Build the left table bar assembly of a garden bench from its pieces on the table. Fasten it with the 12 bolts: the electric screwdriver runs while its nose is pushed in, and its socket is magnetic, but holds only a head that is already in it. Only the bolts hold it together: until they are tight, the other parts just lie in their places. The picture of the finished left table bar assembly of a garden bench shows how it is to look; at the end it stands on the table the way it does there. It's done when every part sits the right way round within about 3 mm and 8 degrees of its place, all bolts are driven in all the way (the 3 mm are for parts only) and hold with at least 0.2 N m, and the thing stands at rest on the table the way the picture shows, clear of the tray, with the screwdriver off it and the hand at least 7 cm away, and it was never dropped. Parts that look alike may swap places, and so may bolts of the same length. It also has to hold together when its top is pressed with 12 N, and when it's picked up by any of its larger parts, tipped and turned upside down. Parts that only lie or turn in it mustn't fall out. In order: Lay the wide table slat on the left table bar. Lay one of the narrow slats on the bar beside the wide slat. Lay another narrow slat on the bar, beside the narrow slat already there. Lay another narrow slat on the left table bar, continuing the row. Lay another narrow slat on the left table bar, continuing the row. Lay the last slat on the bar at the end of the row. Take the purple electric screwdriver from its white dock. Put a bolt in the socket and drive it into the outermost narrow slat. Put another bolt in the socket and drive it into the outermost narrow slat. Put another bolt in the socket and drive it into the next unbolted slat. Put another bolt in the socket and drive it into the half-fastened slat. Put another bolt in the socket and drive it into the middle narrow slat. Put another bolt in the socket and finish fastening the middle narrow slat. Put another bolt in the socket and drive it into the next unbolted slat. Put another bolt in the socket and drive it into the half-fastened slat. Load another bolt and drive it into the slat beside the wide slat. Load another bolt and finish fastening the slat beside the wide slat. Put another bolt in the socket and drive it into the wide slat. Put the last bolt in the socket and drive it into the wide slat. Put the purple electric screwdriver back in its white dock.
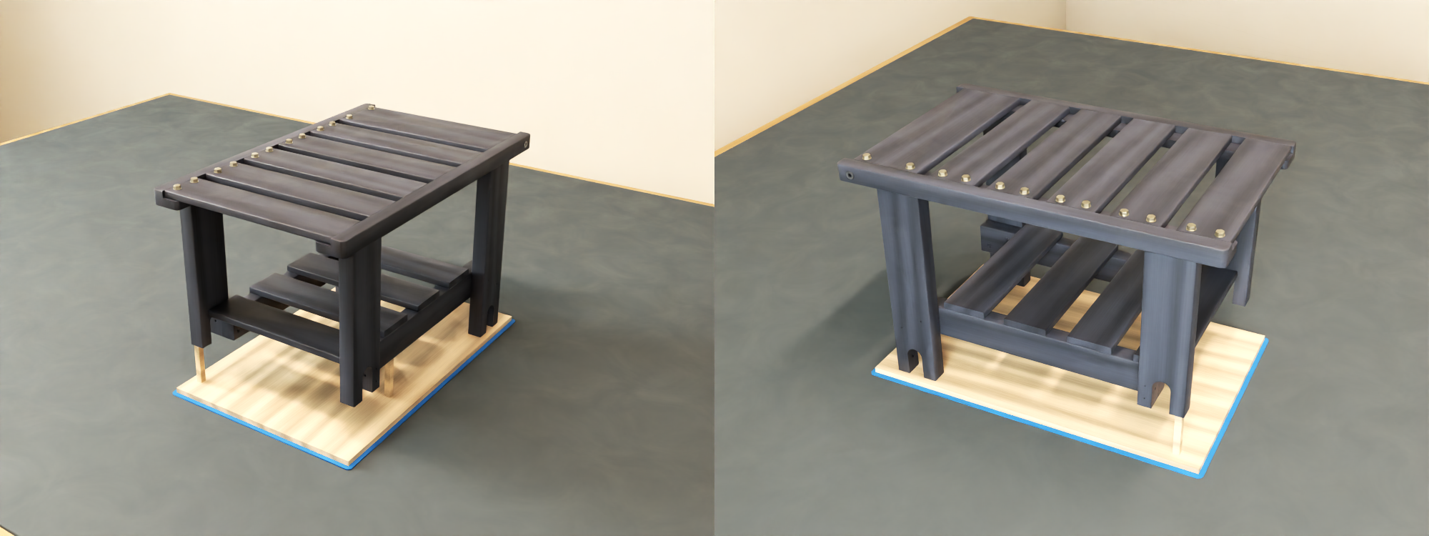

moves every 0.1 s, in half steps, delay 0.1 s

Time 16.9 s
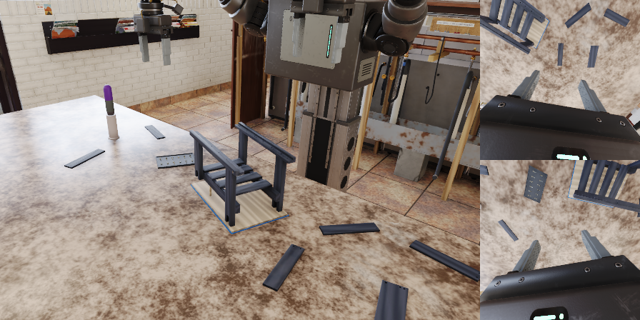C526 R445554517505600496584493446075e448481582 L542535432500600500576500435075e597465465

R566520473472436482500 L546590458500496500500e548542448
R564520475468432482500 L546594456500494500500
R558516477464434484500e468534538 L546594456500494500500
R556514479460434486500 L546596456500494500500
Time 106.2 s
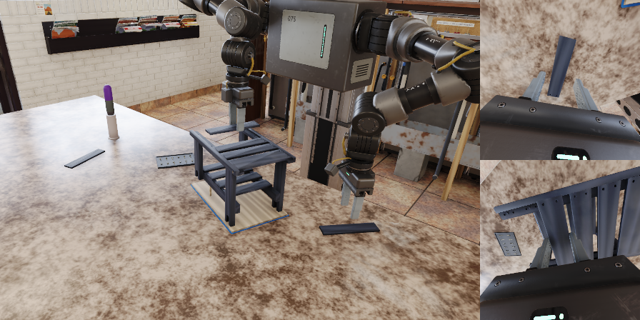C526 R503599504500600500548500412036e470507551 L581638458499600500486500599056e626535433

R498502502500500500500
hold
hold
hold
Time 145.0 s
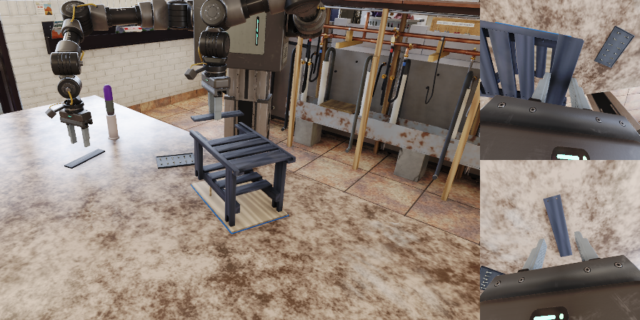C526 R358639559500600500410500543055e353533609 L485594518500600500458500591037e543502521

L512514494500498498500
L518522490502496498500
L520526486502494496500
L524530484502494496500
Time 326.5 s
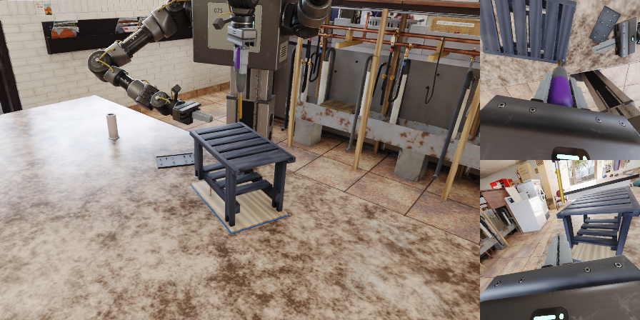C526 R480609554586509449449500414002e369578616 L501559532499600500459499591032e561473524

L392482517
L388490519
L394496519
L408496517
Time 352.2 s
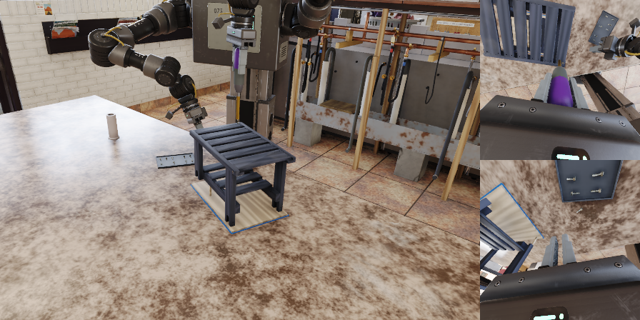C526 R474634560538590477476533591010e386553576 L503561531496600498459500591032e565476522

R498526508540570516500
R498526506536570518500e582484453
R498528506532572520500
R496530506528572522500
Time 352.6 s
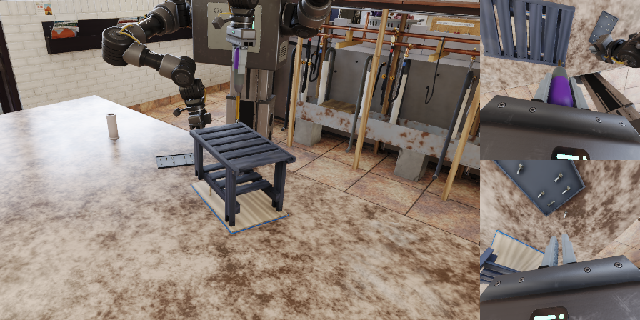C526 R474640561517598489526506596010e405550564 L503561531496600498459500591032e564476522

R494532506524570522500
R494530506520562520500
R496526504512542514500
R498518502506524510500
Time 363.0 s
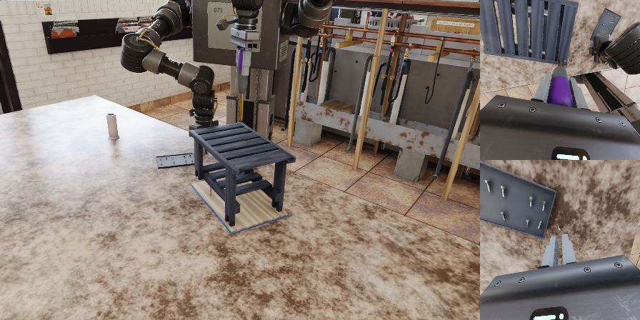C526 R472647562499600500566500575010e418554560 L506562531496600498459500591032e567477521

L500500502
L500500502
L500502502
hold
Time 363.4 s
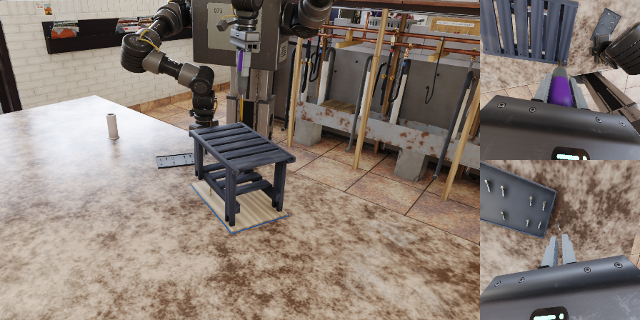C526 R473647562499600500566500575010e418554560 L506563531496600498459500591032e567477522

L500502500
hold
L500502500
L500504500
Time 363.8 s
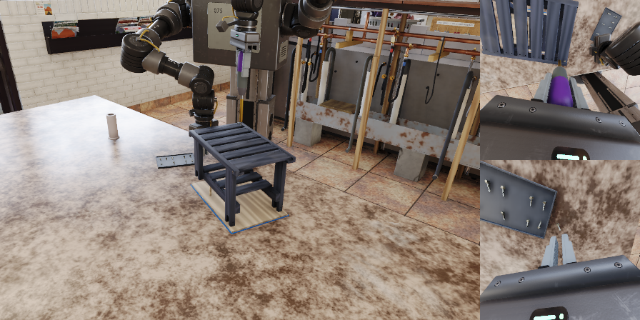C526 R473647562499600500566500575010e418554560 L506563531496600498459500591032e567477522

L500508500
L500510500
hold
L500508500
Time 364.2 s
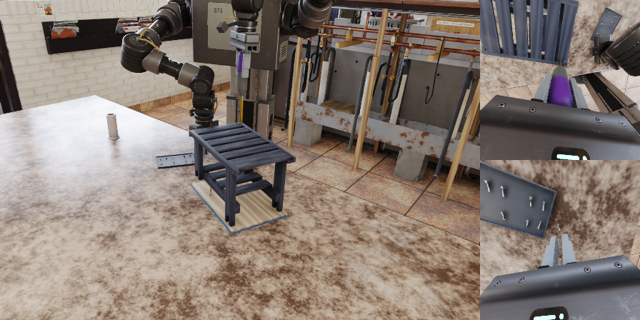C526 R473647562499600500566500575010e418554560 L506564531496600498459500591032e567477521

L500506500
hold
hold
hold
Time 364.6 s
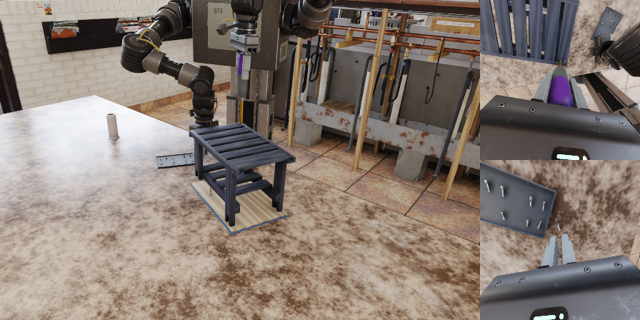C526 R473647562499600500566500575010e418554560 L506565531497600499459500591032e566478521

hold
hold
hold
hold
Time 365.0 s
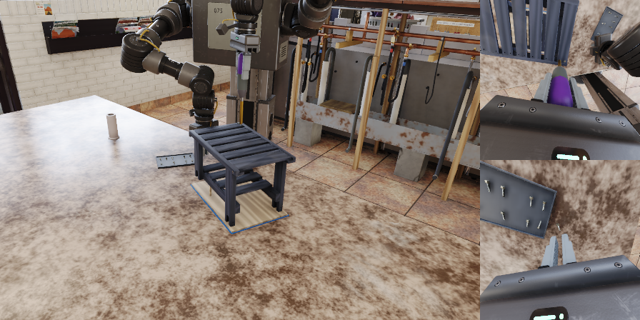C526 R473647562499600500566500575010e418554560 L506565531497600499459500591032e566478521

hold
hold
hold
hold
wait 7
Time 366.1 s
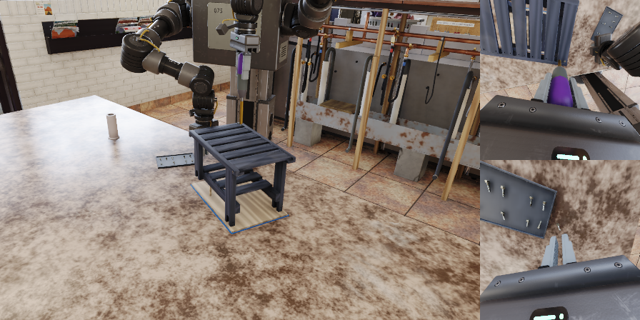C526 R473647562499600500566500575010e418554560 L506565531497600498459500591032e566478521

hold
hold
hold
R498506502500496500500e500498500 L500500500
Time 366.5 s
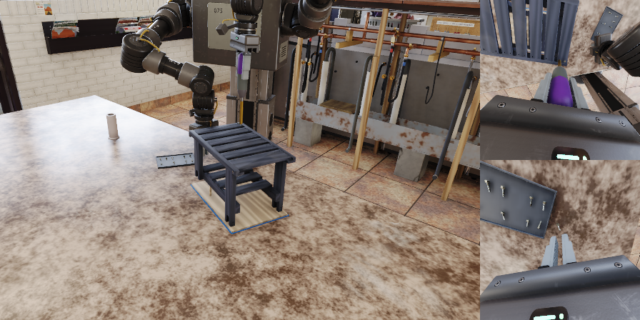C526 R473647562499600500566500575010e418554560 L506565531497600498459500591032e566478521

R494516506500490500500 L500504500
R492522508500486500500 L500508500
R492524508500486500500 L498512500
R494520504500490500500 L498512500
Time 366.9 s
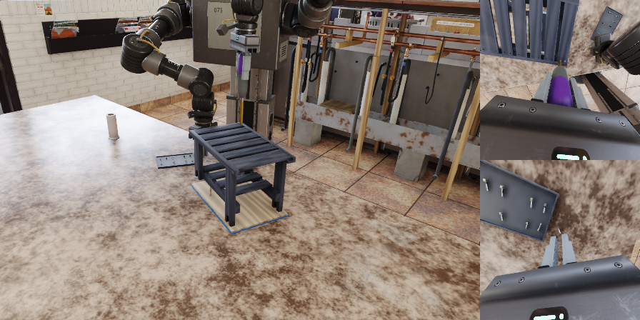C526 R472650563499600500561500580010e417556561 L506566531497600498459500591032e566479520

R496516502 L500512500
R500510500 L500510498
R502508500 L500510498
R502506500 L500510498500500502500
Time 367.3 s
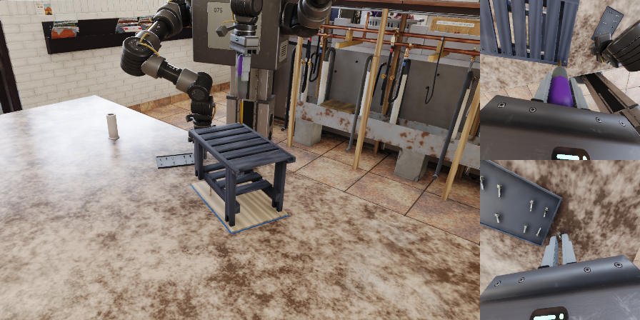C526 R471653564499600500558500581010e417558562 L506566531497600498459501591032e566479520

R500506500
R498504498
R498504498500500500490
L498510500
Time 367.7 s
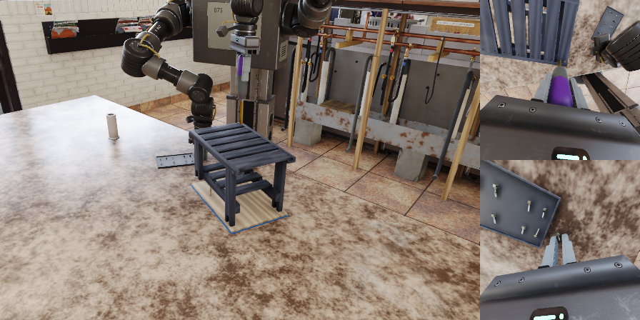C526 R471654564499600500558500582010e417558562 L506567531497600498459500591032e566479520

hold
hold
hold
hold
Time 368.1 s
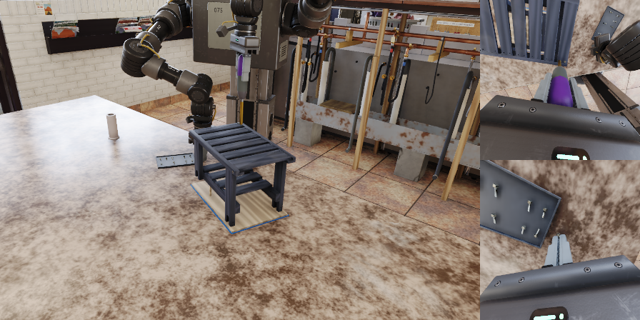C526 R471654564500600500558500582002e417558562 L506567531497600498459501591032e565479520

hold
L500510498
hold
R500496498500496498500
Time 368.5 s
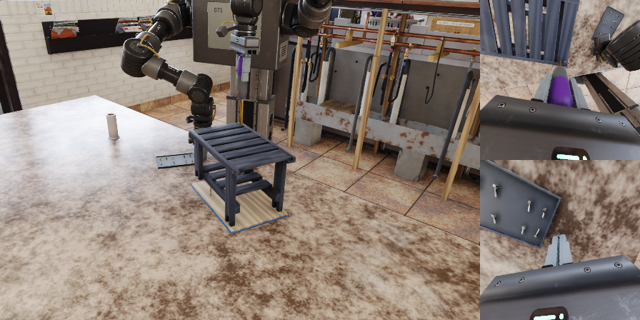C526 R471654564500600500558500582002e417558562 L506567531497600498459501591032e566479520

R500484498498490496500
R500472496492474490500
R502466496486454484500 L500510498
R504464496482438478500e438474513
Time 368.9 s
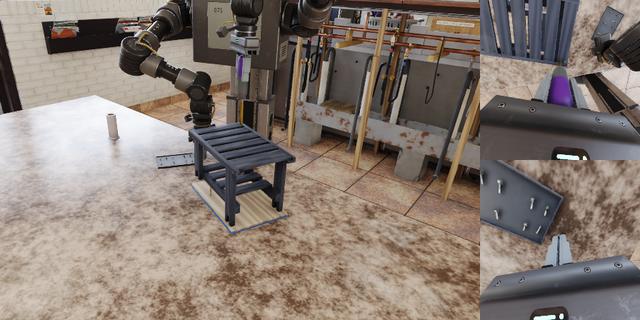C526 R471651564504600497548501588002e412555562 L506567531497600498459500591032e566479520

R504464492476432478500
R502466492472432478500
R502466494470432480500
R502466494466432482500
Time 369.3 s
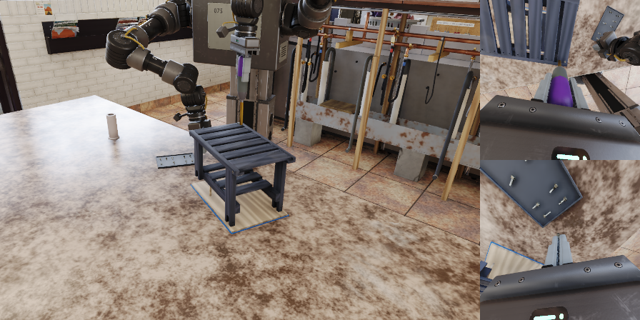C526 R472644563522597487505513599002e398552568 L506567531496600498459500591032e566480520

R502468494462434484500e422506551 L500510500
R502470494458436486500
R502468494454436488500 L500510500
R504468494452438490500
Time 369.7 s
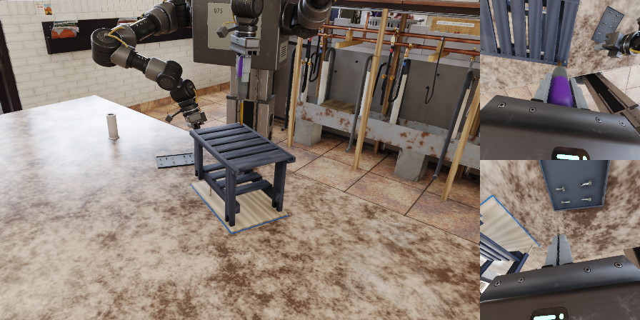C526 R473637562540589476465539585002e383554579 L506567531496600498459501591032e566480520

R502470494450440492500
R502472494446442491500
R500470494442444493500e445528577
R500468496440448495500
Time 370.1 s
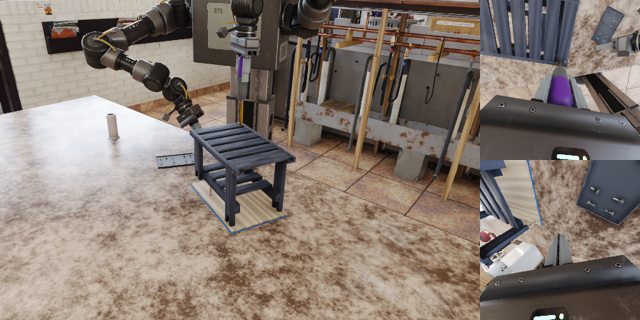C526 R473632561554578468442562553002e374559589 L506567531497600498459501591032e566480520

R500468496438452497500 L500510498
R500468496436454497500 L500510498
R502468496434456499500
R502466494432460501500
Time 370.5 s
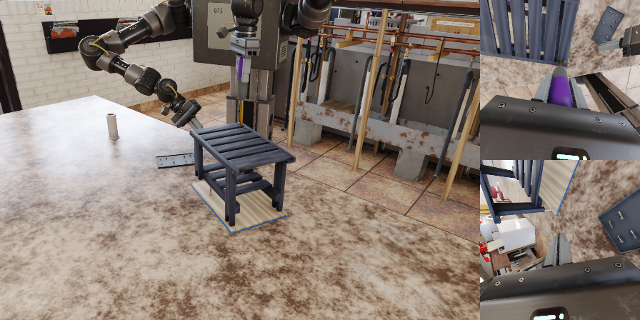C526 R473626560568561459433575502002e367564603 L506567531497600498459500591032e566480520

R502464494430464501500e486516542
R502462492428468503500 L500510500
R504464490428470503500
R508464488426474505500
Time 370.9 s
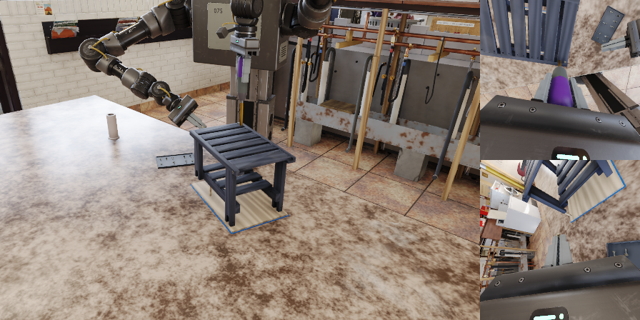C526 R474617559579540453439558447002e364568614 L506568531497600498459501591032e566480520

R510464486426478505500
R516468486426482505500
R522472482428486505500
R524480482444492503500e522526488
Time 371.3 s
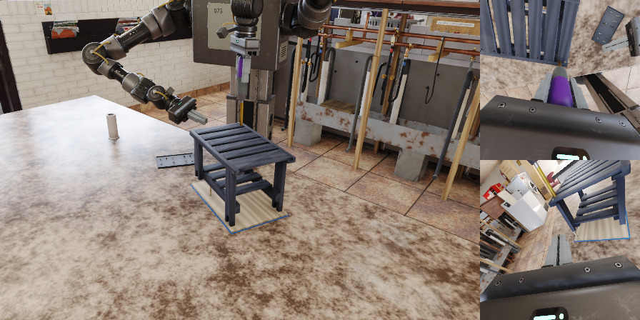C526 R476611556585519450447521418002e366573616 L506568531497600498459501591032e566480520

R522490484464496504500
R516498490482498502500
hold
hold
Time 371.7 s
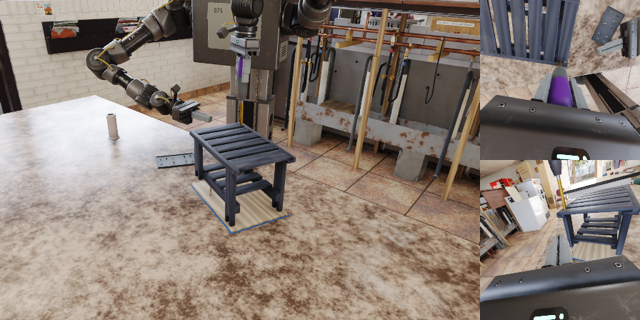C526 R480609554586509449449500414002e369576614 L506568531496600498459501591032e566480520

hold
R500500500500500500500
hold
hold
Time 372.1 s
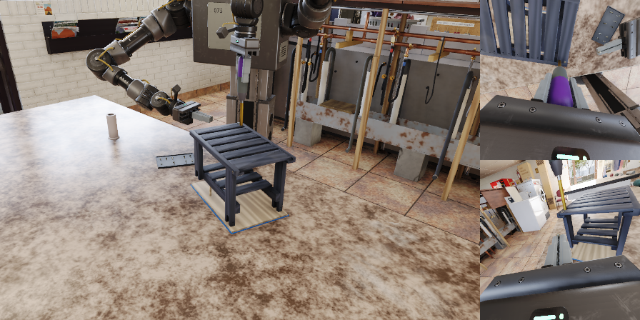C526 R480609554586509449449500414002e368576614 L506568531497600498459501591032e566480520

hold
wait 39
L498504498
L498496498
L498484498
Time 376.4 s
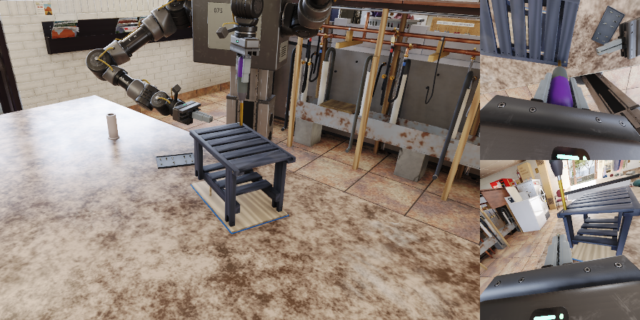C526 R480609554586509449449500414002e368576614 L506567531497600498459501591032e566479520

L498474500
L494466504e504476516
L490464512
L468468530
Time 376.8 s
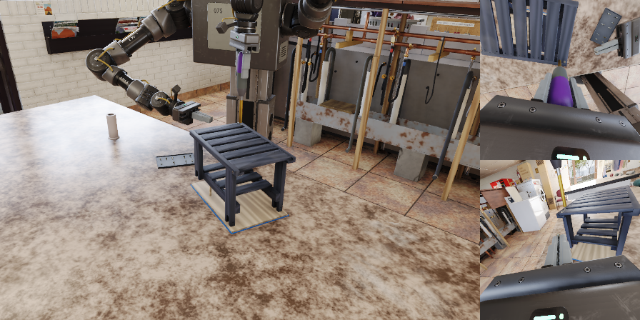C526 R480609554586509449449500414002e368576614 L505563531496600498459500591032e566476522

L442476549
L419486563
L411496571e400484521
L411508573
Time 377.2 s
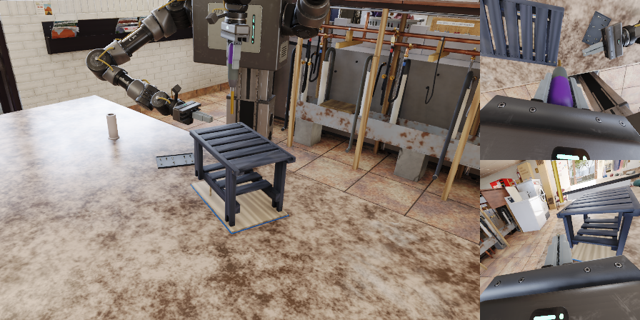C526 R480609554586509449449500414002e368576614 L493559541496600498459500591032e551472526

L419516567
L442524551
L468526528
L490522510
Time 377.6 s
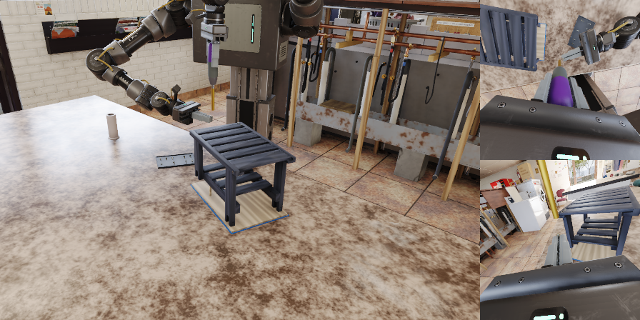C526 R480609554586509449449500414002e368576614 L479562554496600498459501591032e535474529

L500514502
L502506500
R500498500 L502504500
hold
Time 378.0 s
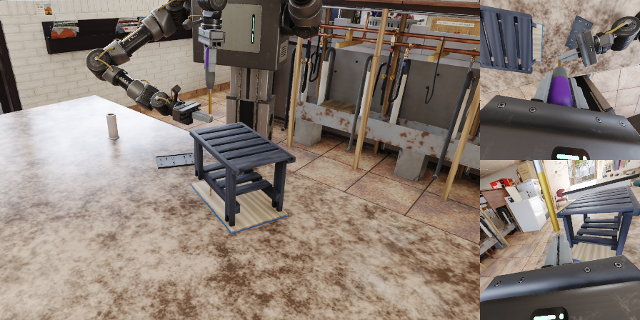C526 R480609554586509449449500414002e368576614 L479565554496600498459500591032e534475529

L502502500
hold
L502502500
hold
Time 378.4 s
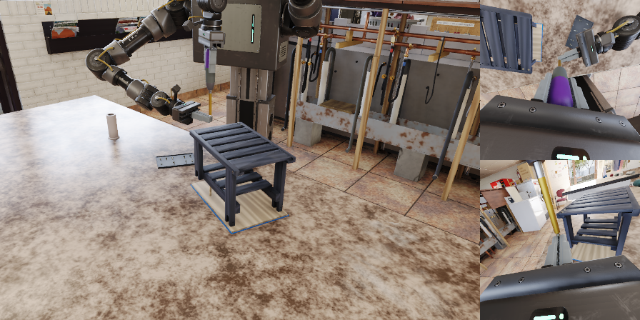C526 R480609553586509449449500414002e368576614 L479566554496600498459500591032e534476528

L502502502
L502504502
L502506500
L502508500
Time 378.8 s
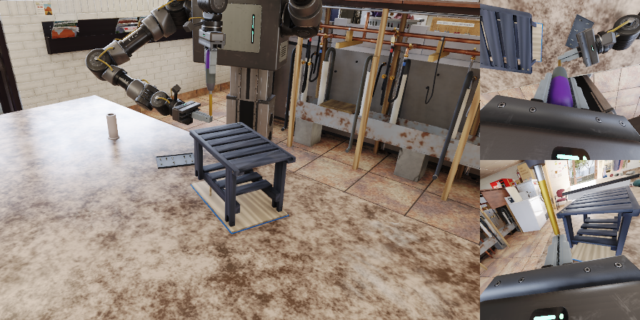C526 R480609554586509449449500414002e368576614 L479567554496600498459500591032e534476528

L502508500
L502510500
L500510500e496502500
L500510500
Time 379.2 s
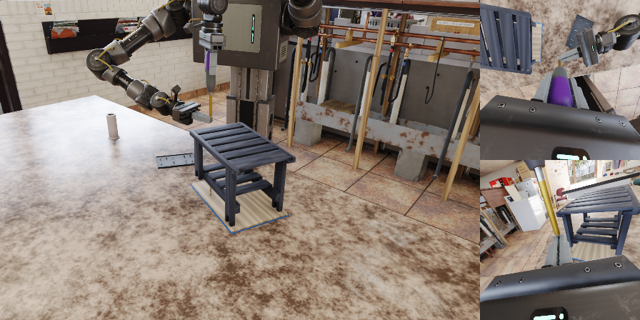C526 R480609554586510449449500414002e368576614 L479568554496600498459500591032e533477528

L500508500500500500500
L500504502
L504500500
L502496500
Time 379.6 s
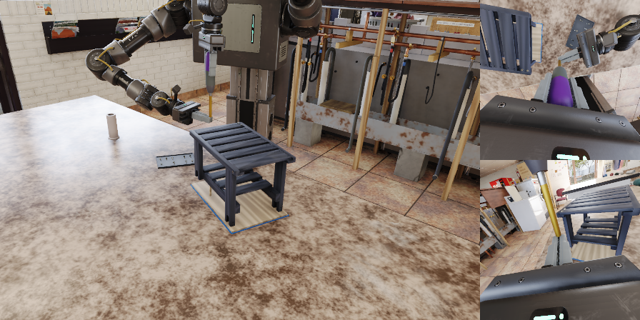C526 R480609554586509449449500414002e368576614 L479569554496600498459500591033e533477528

L500496502
L500498502
hold
hold
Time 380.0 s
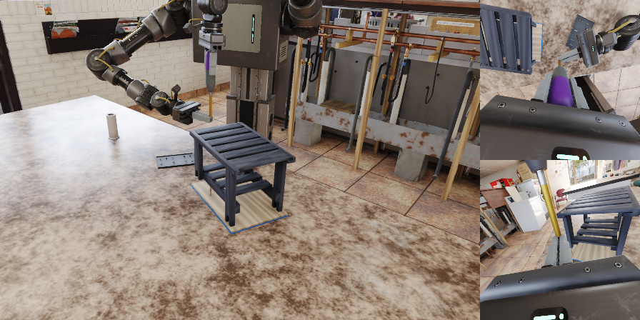C526 R480609554586509449449500414002e368576614 L479568554496600498459500591033e533476528

hold
hold
hold
hold
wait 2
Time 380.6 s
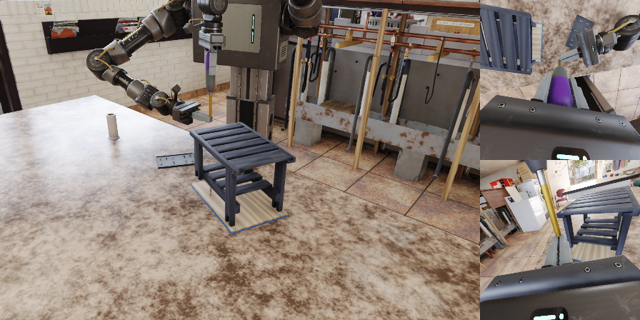C526 R480609554586509449449500414002e368576614 L479568554496600498459500591033e533476528

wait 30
R500500500500500500515
R500500500500500500512
hold
hold
R496500504502500500500 L500494500
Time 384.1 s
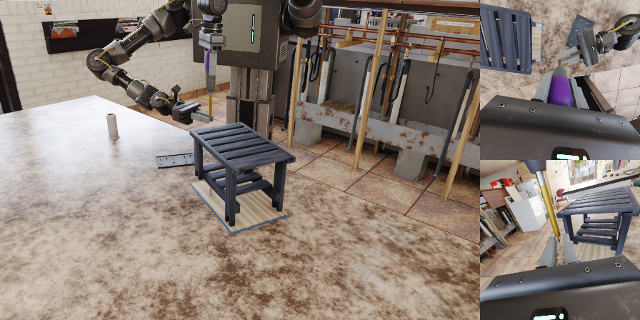C526 R480609553586509449449500414014e368576614 L479568554496600498459500591033e533477528

R488500510506500498500 L500488502
R480502516522504496500 L502480502
R474508516544506492500 L502474500
R474514514564510491496 L504470498
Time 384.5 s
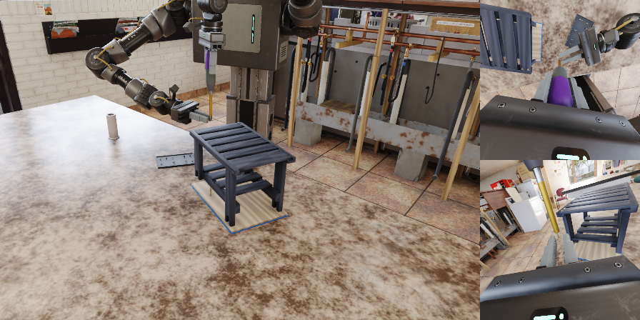C526 R477609555585512449448509415014e366574617 L479566554496600498459500591033e535475529

R476520510572514491500 L508472494
R478524508574518491500e484466494 L522474478
R480526508574520491500 L544476458
R482524506574524491500 L565480441
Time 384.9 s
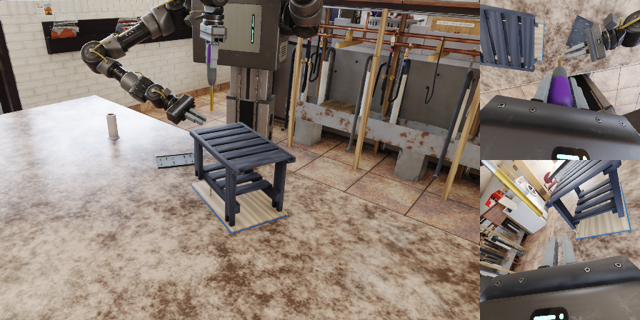C526 R472613558582530451443551436010e362567616 L482561551496600498459500591033e542472528

R486524506574528491500 L575484433e592496483
R486526504570530493500 L579488429
R486526506570534493500 L579490429
R484524506568538495500e502470464 L577496431
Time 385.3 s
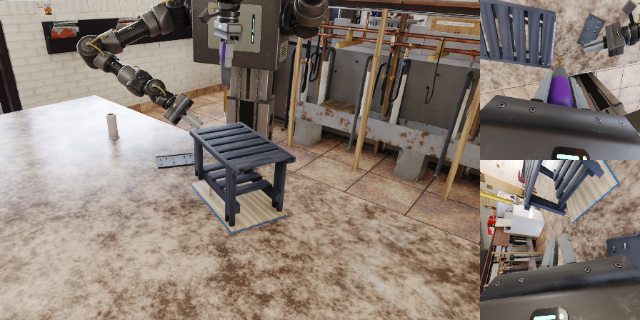C526 R469618559576546455439575473010e362564614 L494558540496600499459500591032e555472525

R484522506566540495500 L569504437
R486524506566544497500 L556512449e556514495
R486522504564546497500 L534520470
R486522504562548497500 L514518488
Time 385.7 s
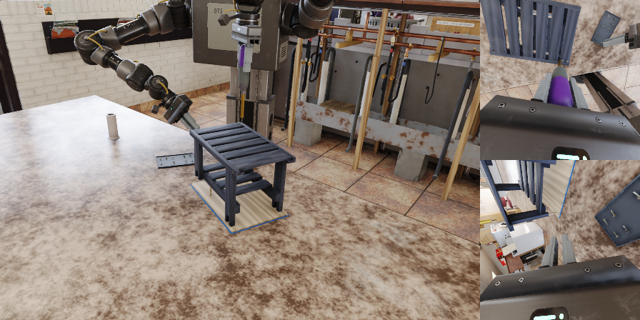C526 R466622560567562460443578525010e362558607 L508559527496600499459500591033e571476523

R484524506560550499500 L502514498
R484522506556554501500
R486522504554558503500e531464438 L498502502
R488522504552560504500 L500502502
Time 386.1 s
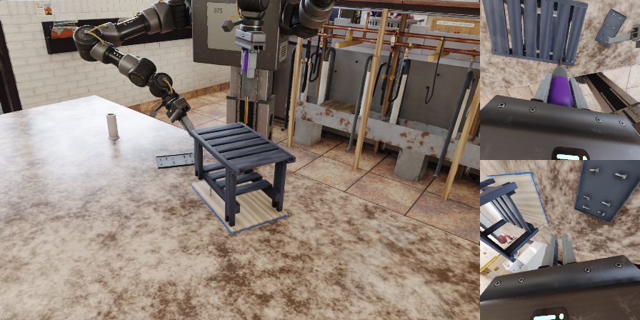C526 R463627561554578468465556575010e367551595 L509562525496600498459500591033e572477522

R486524506552560504500
R486524508548562506500 L500500500
R484524508546564506500 L498498500
R484522506542566508500
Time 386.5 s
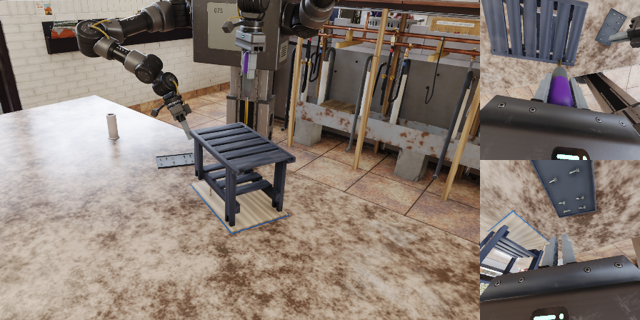C526 R460632562540589476500526597010e375546584 L509563525496600498459500591033e572478521

R486524508540568510500e555478445 L500500502
R488524506536570514500 L500502502
R490526506534570516500 L500504500
R490526506530572516500 L500504500
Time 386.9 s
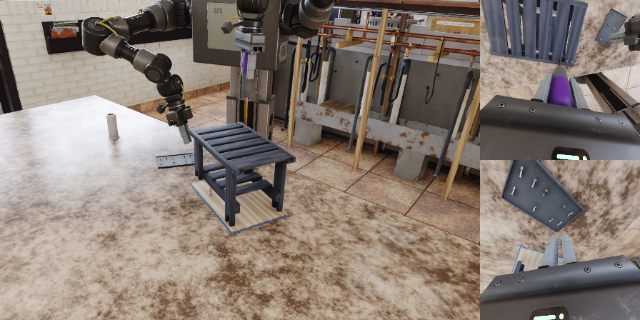C526 R457636563527595484538504592010e382543576 L509564525496600498459500591033e572478521

R490526506526572516500 L500504500
R488528506524572518500 L498504502
R488528506520568520500e560508467
R492528504516556518500 L500500500
